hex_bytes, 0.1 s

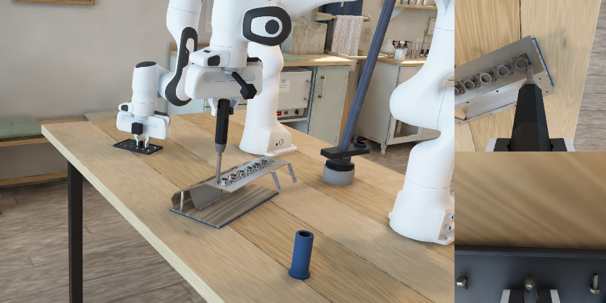R -253 578 1783, -1 100 -1, 92 0 -39, 9. L 16 299 1229, 0 100 1, -83 0 -55, 28. Camera 595, 3 31 95, 100 -8 0

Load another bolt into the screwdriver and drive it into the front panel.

800800800800800800E13800800800800800800FFF
